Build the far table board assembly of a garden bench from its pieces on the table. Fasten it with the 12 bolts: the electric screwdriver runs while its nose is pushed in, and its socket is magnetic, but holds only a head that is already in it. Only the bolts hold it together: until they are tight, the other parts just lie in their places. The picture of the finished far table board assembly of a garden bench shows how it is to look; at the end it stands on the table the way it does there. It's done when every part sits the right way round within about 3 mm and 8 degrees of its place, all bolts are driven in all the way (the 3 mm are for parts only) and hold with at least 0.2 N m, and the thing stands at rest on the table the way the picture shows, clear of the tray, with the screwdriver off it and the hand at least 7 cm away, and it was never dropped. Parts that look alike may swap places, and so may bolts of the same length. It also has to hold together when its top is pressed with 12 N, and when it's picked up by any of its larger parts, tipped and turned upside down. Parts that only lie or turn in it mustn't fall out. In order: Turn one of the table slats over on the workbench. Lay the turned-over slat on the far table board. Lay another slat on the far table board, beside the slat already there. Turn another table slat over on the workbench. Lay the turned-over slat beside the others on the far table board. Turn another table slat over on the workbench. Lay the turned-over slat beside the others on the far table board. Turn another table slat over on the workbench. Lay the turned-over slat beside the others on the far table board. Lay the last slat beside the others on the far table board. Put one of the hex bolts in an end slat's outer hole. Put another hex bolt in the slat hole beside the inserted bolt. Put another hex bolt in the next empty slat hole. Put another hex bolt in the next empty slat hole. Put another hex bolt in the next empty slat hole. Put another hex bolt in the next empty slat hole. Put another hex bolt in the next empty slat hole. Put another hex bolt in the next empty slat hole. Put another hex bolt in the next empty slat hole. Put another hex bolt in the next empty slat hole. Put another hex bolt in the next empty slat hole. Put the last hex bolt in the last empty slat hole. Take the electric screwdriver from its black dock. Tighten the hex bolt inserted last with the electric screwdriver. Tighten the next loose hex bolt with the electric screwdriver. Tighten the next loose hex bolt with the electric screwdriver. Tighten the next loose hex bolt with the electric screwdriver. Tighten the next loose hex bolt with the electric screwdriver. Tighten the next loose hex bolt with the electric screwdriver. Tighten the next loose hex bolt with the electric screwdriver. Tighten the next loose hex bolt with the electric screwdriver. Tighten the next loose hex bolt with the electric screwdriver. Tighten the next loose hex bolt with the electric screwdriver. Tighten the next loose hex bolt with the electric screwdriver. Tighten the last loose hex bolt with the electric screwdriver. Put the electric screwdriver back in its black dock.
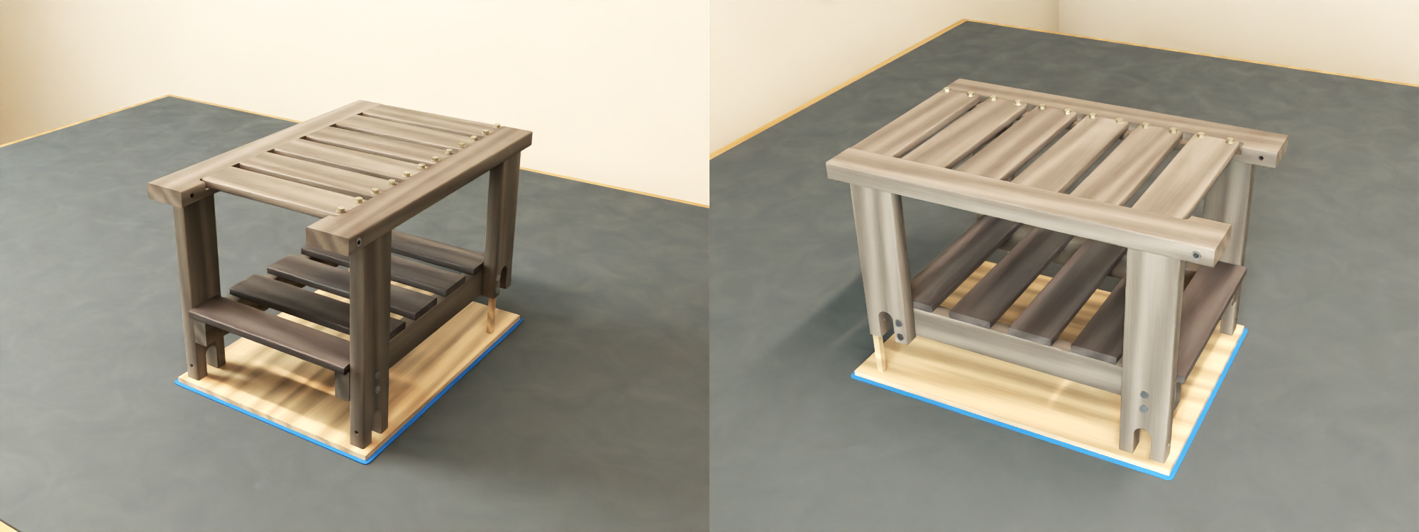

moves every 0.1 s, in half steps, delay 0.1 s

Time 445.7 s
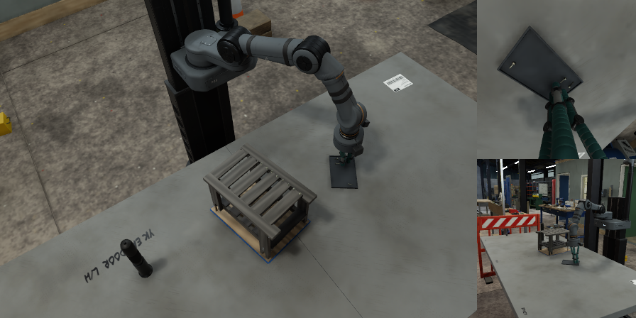C553 R579807470508599512401506513013e541689484

R484474488491500505500
R476468482485500509500
R472472478483500509500
R479484481487500507500
R490494490494500505500
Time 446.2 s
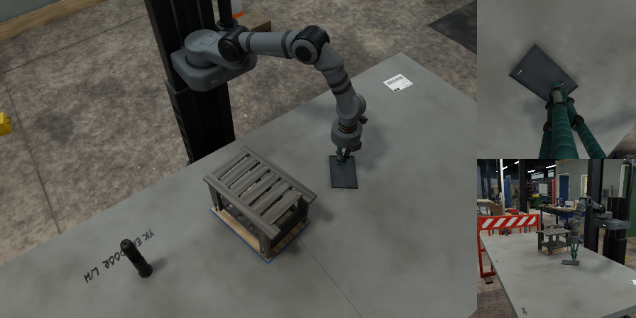C553 R573800466502600500401502512013e540682487

hold
hold
hold
hold
hold
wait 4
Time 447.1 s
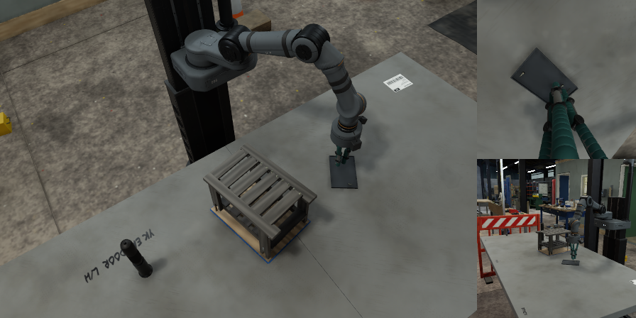C553 R573800465501600500401501512013e541682487

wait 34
R500500500500500500504
R508504506
R520508513
R533514520
R537518524
R531520519
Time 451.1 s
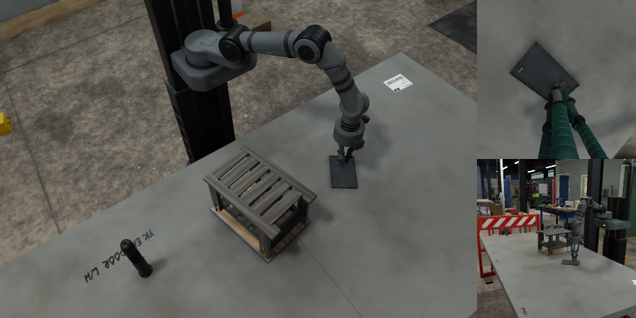C553 R578802468500600500401500512017e544686490

R517518511500502500500
R506516502
R503512500
R500510500
R500508500
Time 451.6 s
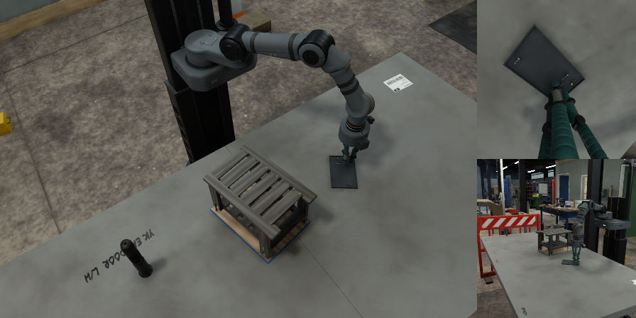C553 R581807470500600500401500513017e546690491

R500506500
hold
R501502498500500500491
hold
hold
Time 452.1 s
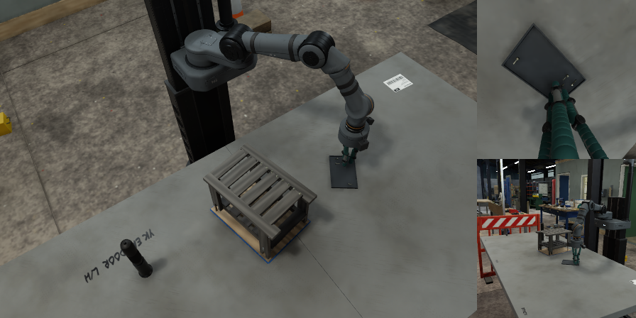C553 R581808470500600500401500513011e546691491

hold
hold
hold
hold
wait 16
R497496500
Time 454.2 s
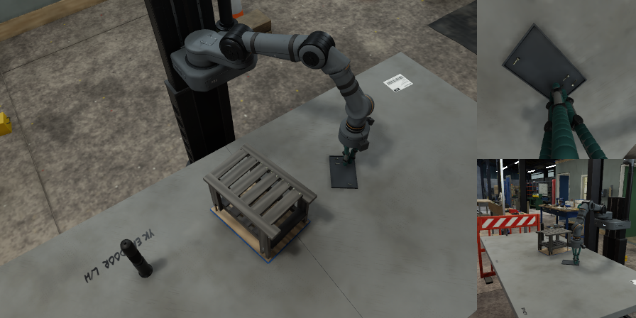C553 R581808470500600500401500513009e546691491

R491480498501498496500
R481460493502496491500
R463442486504494485500
R451430482507492481500
R440426479508492476500
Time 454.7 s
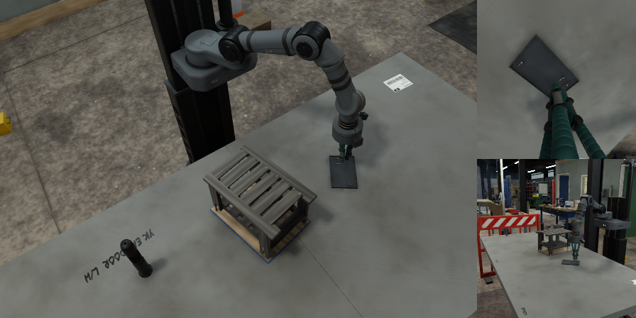C553 R574796468511599502401510509009e537676486

R436428478508492473500
R433428476509492472500
R433428476509490472500
R433432476508490471500
R430434479508490471500
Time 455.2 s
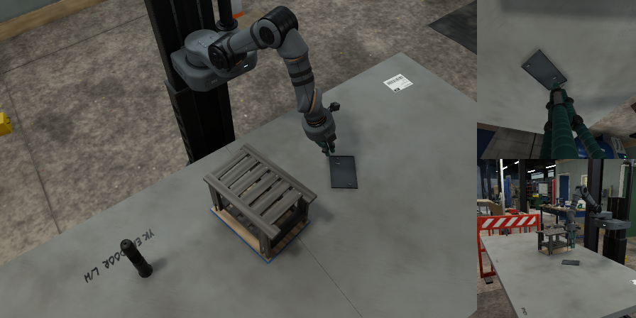C553 R556777462535593509406535503009e510657476

R430436479507490468500
R429438478507488465500
R424444474507488465500
R421448472505490464500
R416454471505490461500
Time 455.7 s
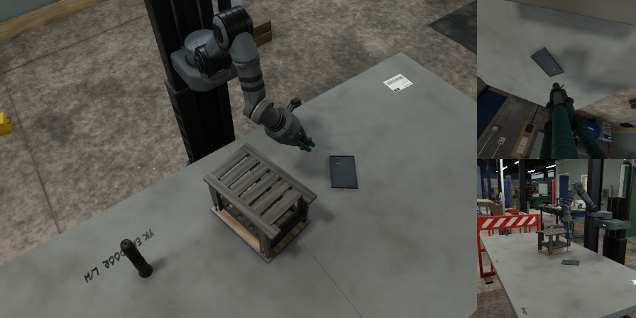C553 R536761455560578517421562497009e480651467

R412458470506490459500
R409466467506490459500
R409474467505492458500
R406478468503492457500
R404480467501492456500
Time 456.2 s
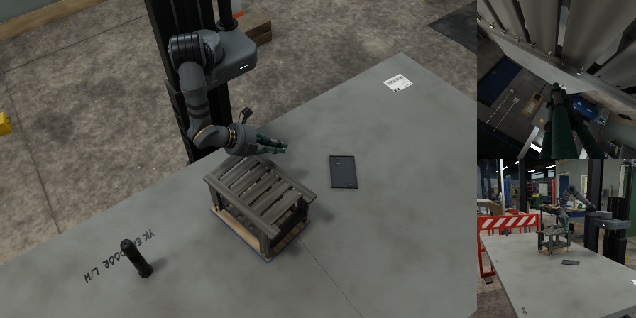C553 R512752447583551524449586493009e450660452

R406482468500494457500
R418488472501496463500
R445504480502498474500
R473518489501498486500
R492518497
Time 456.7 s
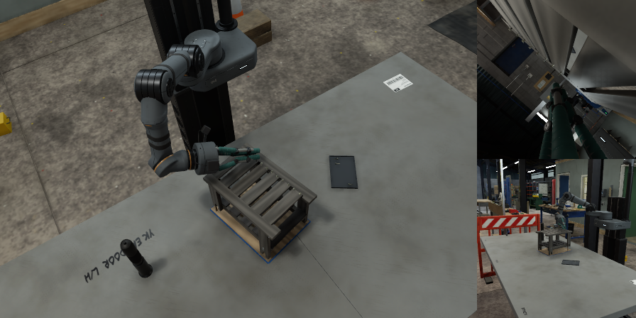C553 R494752440593526527475597492009e430678443

R500512500
R500506500
R500504500
hold
R500502500
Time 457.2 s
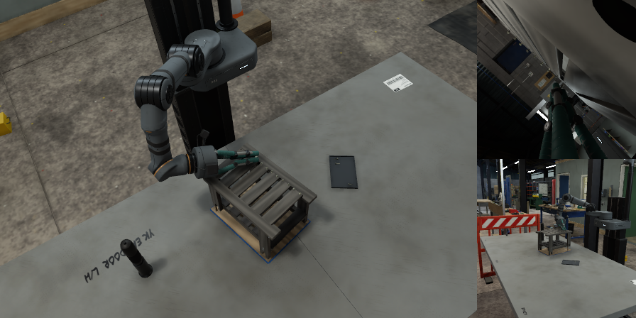C553 R494753440593526527475597492009e430680443

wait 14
R501502498
R501504498
R501506498
R501506498
R500506500
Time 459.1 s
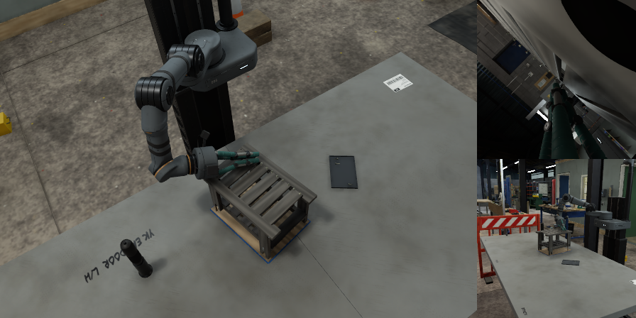C553 R494754440593526528475597492009e430681442

R500506500
R500500500
hold
hold
R500500500
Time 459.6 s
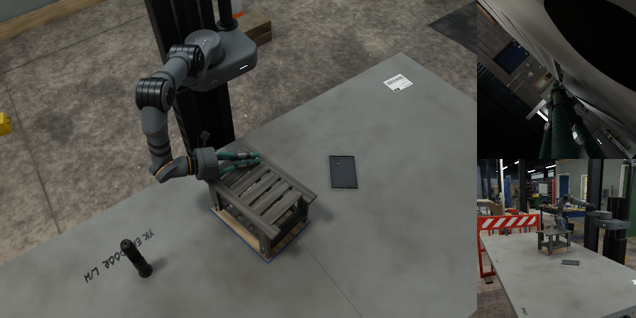C553 R494755440593526527475597492009e430681442

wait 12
R500498500
hold
hold
R500502500
R500504500
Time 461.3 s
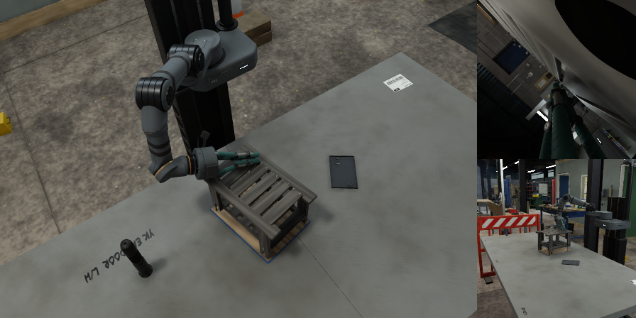C553 R494754440593526527475597492009e430681442

R500506500
R500506500
R500506500
R500504500
hold
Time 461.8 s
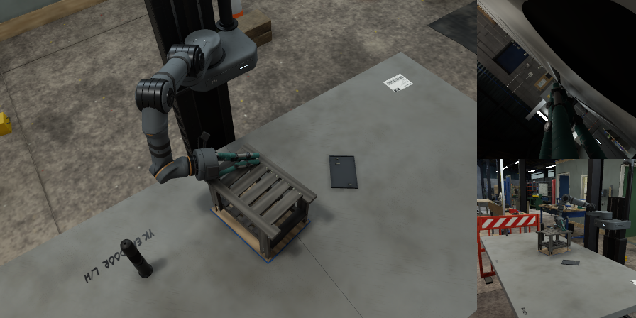C553 R494756440593526528475597492009e430682442

hold
R500500500
hold
hold
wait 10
R499500502
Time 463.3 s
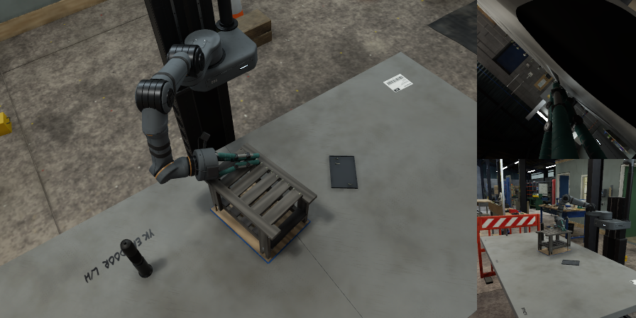C553 R494756440593526527475597492009e430682442

hold
R499500502500500500505
hold
hold
hold
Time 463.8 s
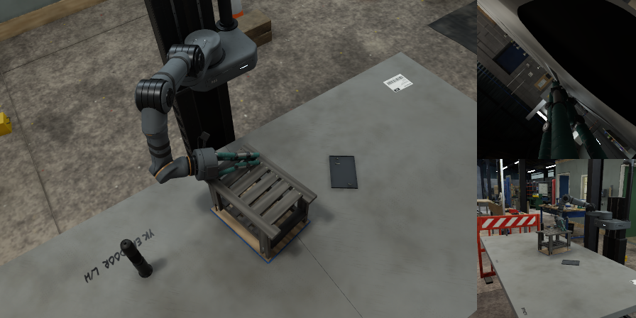C553 R494756440593526527475597492014e429682442

hold
hold
hold
hold
hold
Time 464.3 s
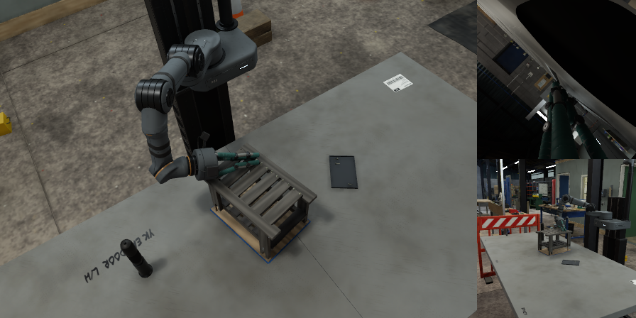C553 R494756440593526528475597492014e429682442

hold
hold
hold
hold
hold
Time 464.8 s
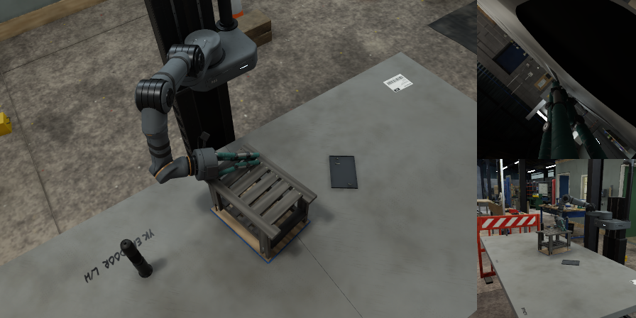C553 R494756440593526528475597492014e429682442

R500496500
R498490499
R498474499
R506464502493498499503
R534474506469492504500
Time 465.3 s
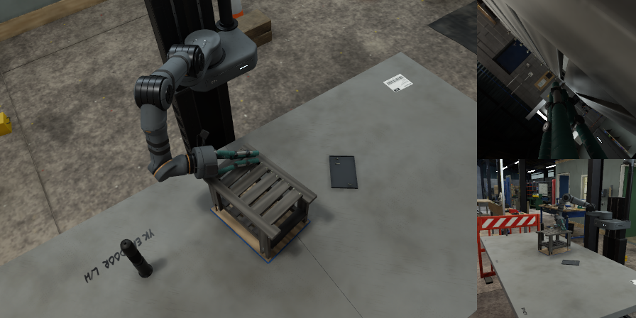C553 R494751440592527527475596490015e430677444

R565492507445484508500
R581502510436476511496
R581506510435472513500
R577504509435470513500
R575504507436468514500
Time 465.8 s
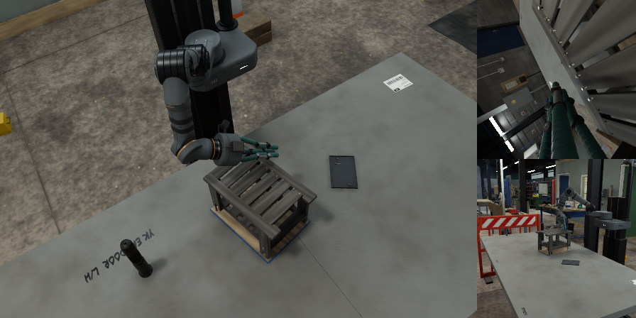C553 R514751443583550525476572435013e451661451

R577506509438464515500
R579510508441460515500
R578516507442458516500
R578522507444456517500
R577530509447454517500
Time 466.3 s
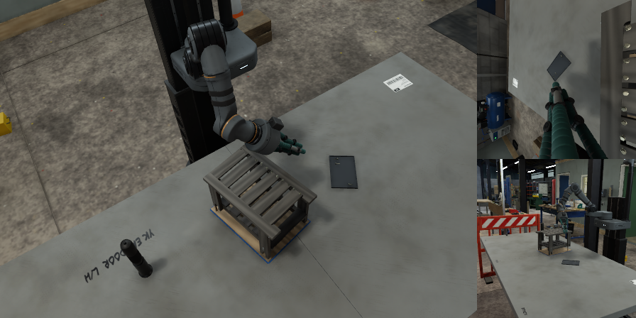C553 R535754445566573519501524403013e474652463

R577538509451452518500
R576546506453448519500
R577552509456446521500
R577560509458446521500
R575566507460444522500
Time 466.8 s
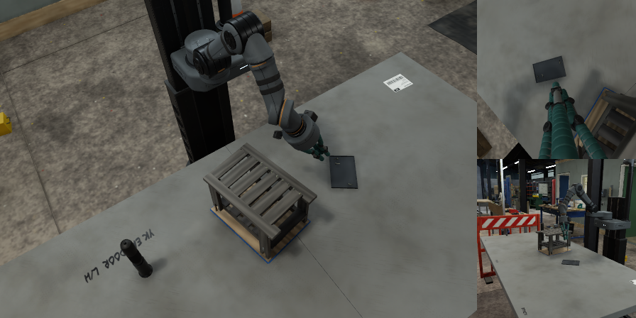C553 R556767447544589511548488413013e499657469

R572572508464442523500
R574574506468442526500
R572576508472442526500
R571576509475440526500
R565578507478444526500
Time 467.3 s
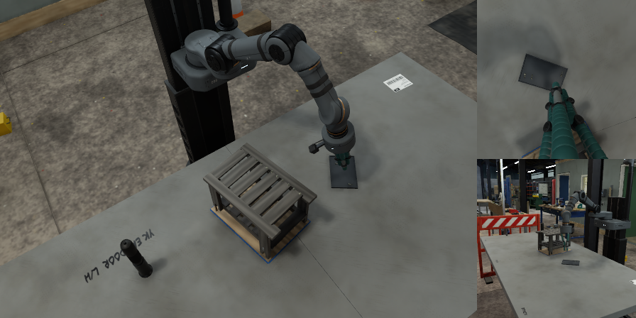C553 R576787450518598503589485458013e527676475

R558572504482450524500
R540558503488464519500
R523542500493478512500
R507524498496490505500
R500508497
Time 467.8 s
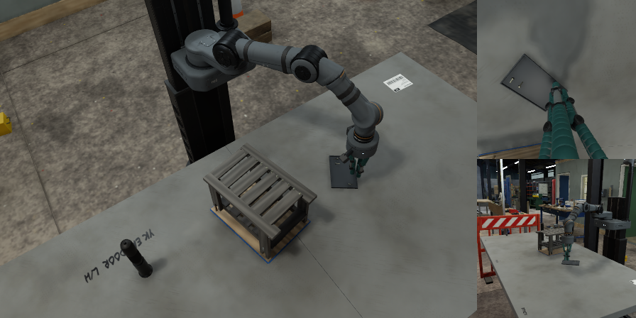C553 R586800451504600498599496488013e540696481

hold
hold
hold
hold
hold
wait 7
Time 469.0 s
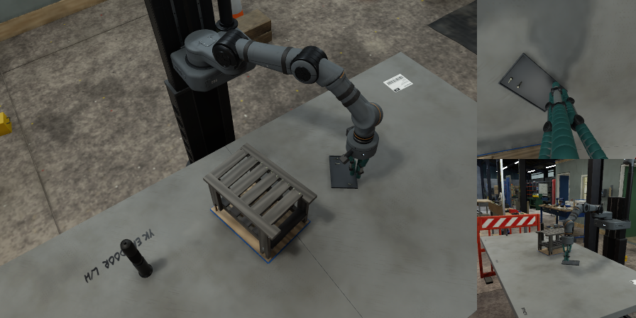C553 R586800451504600497599496487013e540696480

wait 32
R492506491496500502500
R482512478491500505500
R475516473488500506500
R476520476488498506500
R482520484491498505500
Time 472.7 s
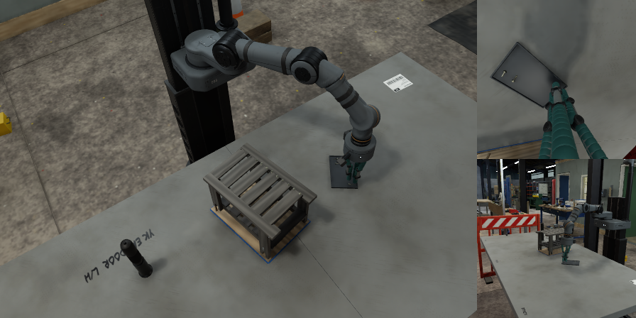C553 R581803446500599490599498488013e540697480

R493518492
R500514497
R498512499
R500508500
hold
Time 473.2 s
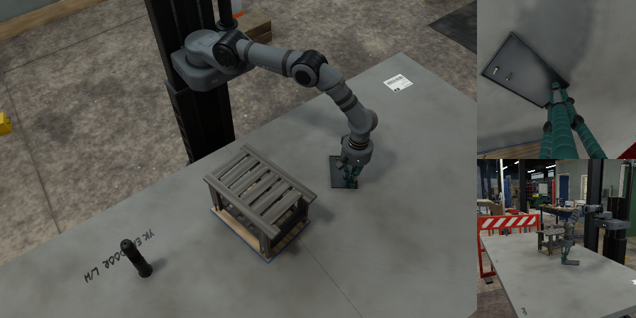C553 R580807445499599488599500488013e540700480

hold
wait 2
R500502500500500500494
hold
hold
R500500500
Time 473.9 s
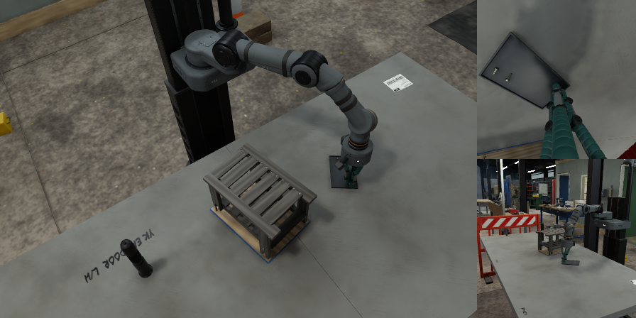C553 R580807445499599488599500488006e540700480

hold
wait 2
R500498503
R501498508
R503500512
R502500514
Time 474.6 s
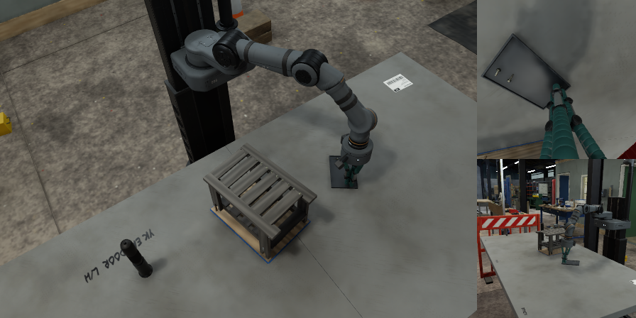C553 R580807447499599488599499488005e541699481

R500500513
R501502508
hold
R502500501500500500507
hold
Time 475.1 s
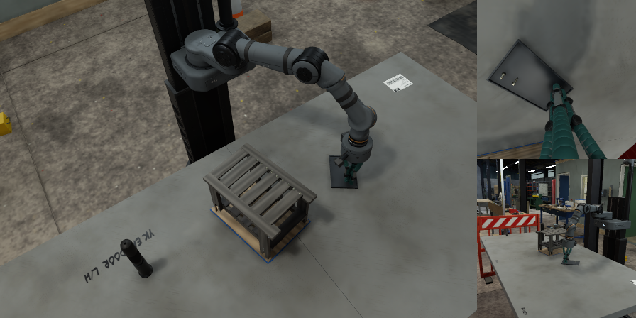C553 R580807449499599488599499488007e541698482

hold
hold
hold
R500500500
R503494502503500500500
R513480510507500498500
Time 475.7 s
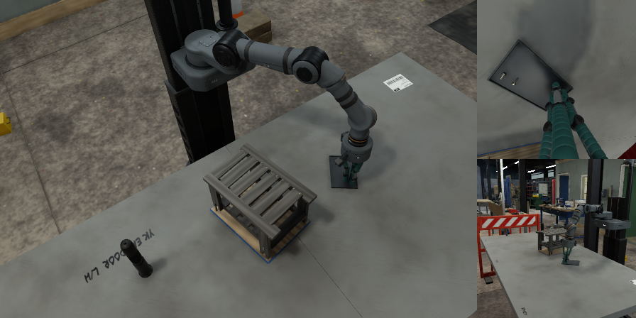C553 R580807449499599488599500488013e541698482

R521468516511500496500
R527468524514500495500
R526478522514500495500
R515490514
R505498504
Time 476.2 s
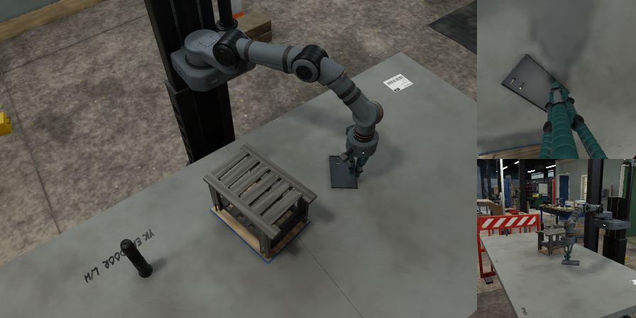C553 R586800454503600498599497488013e541697482

hold
hold
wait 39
R498500499500500500504
R489504491502502501500
R477510484503504502500
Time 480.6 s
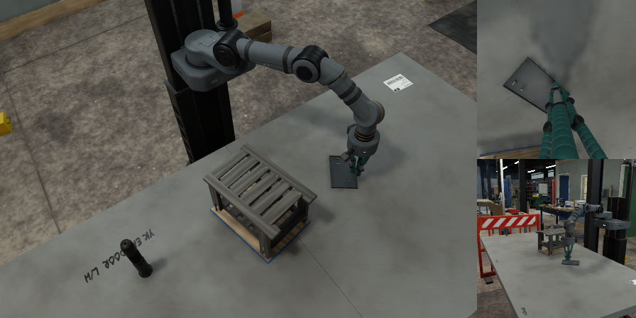C553 R586800454503600498599497488017e541697481

R469516478502504504500
R467518477502504504500
R475518483
R486518492
R496516499
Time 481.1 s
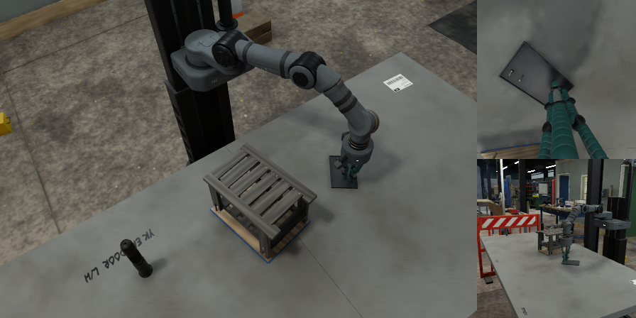C553 R579805449500600500599500485017e538700477

R499512502
R500510500
R500508500
hold
R503502500
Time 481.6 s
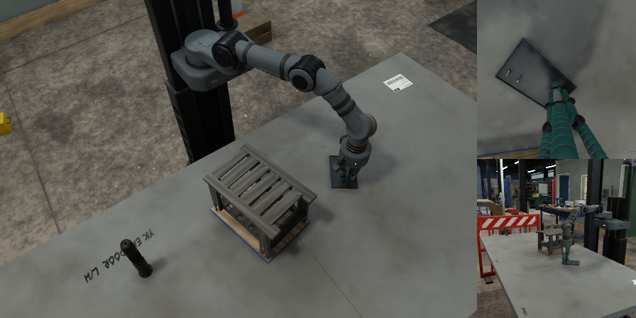C553 R578807449500600500599500485017e538701477

R503502500500500500491
R500502500
hold
hold
hold
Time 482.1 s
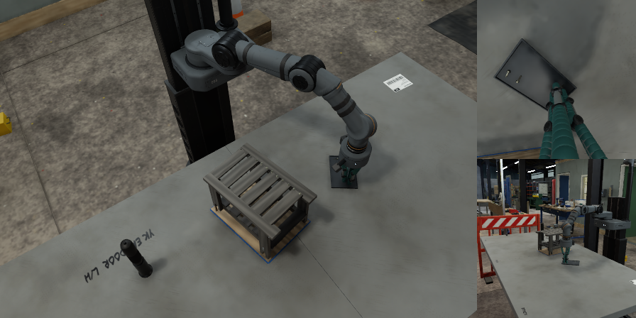C553 R579808449500600500599500485010e538702477

hold
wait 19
R496486499501504498500
R487468500504512495500
R471444498506526489500
R453428499508540483500
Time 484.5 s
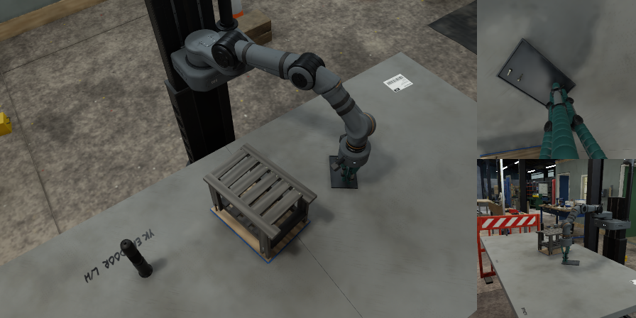C553 R577803449502600501598498479009e535692475

R441418498513550477500
R436416498517556475500
R432418496521558476500
R431418497526558477500
R431418497530558478500
